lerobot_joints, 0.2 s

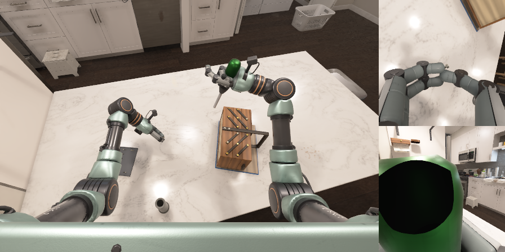R joints 20 7 99 97 -70 26, 567 -54 453, 29 95 15, 96 -29 2, 0, tips 0 7 136, 12 -31 60, -12 -31 61. L joints 21 3 74 39 -102 44, 506 127 108, -12 -58 -80, -74 -49 47, 0, tips 0 5 128, 12 -4 130, -12 -4 130. Torso joints 796. Base. Head 0 56. Camera 126 0 785, 56 0 -83, 0 -100 0
{"right_j1.pos": 19.6, "right_j2.pos": 7.3, "right_j3.pos": 98.8, "right_j4.pos": 96.9, "right_j5.pos": -70.1, "right_j6.pos": 26.1, "right_grip.pos": 0, "right_thumb_x.pos": 0.0, "right_thumb_y.pos": 6.5, "right_thumb_z.pos": 136.3, "right_index_x.pos": 11.5, "right_index_y.pos": -30.6, "right_index_z.pos": 59.6, "right_middle_x.pos": -11.5, "right_middle_y.pos": -30.7, "right_middle_z.pos": 61.2, "left_j1.pos": 21.3, "left_j2.pos": 3.4, "left_j3.pos": 74.1, "left_j4.pos": 39.5, "left_j5.pos": -101.9, "left_j6.pos": 44.4, "left_grip.pos": 0, "left_thumb_x.pos": 0.0, "left_thumb_y.pos": 5.3, "left_thumb_z.pos": 128.2, "left_index_x.pos": 11.5, "left_index_y.pos": -4.5, "left_index_z.pos": 129.7, "left_middle_x.pos": -11.5, "left_middle_y.pos": -4.3, "left_middle_z.pos": 129.5, "t1.pos": 795.9, "forward.pos": 0.0, "left.pos": 0.0, "turn_left.pos": 0.0, "pan.pos": 0.1, "tilt.pos": 56.0}

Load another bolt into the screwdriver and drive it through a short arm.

{"right_j1.pos": 19.8, "right_j2.pos": 7.4, "right_j3.pos": 98.9, "right_j4.pos": 96.7, "right_j5.pos": -70.4, "right_j6.pos": 26.5, "right_grip.pos": 0, "right_thumb_x.pos": 0.0, "right_thumb_y.pos": 16.1, "right_thumb_z.pos": 131.3, "right_index_x.pos": 9.5, "right_index_y.pos": 11.4, "right_index_z.pos": 20.6, "right_middle_x.pos": -9.5, "right_middle_y.pos": 11.3, "right_middle_z.pos": 20.3, "left_j1.pos": 24.2, "left_j2.pos": 1.3, "left_j3.pos": 68.5, "left_j4.pos": 47.0, "left_j5.pos": -100.0, "left_j6.pos": 44.3, "left_grip.pos": 0, "left_thumb_x.pos": 0.0, "left_thumb_y.pos": 3.7, "left_thumb_z.pos": 127.2, "left_index_x.pos": 11.5, "left_index_y.pos": -4.3, "left_index_z.pos": 129.6, "left_middle_x.pos": -11.5, "left_middle_y.pos": -3.5, "left_middle_z.pos": 129.0, "t1.pos": 796.0, "forward.pos": 0.0, "left.pos": 0.0, "turn_left.pos": 0.0, "pan.pos": 0.1, "tilt.pos": 56.1}
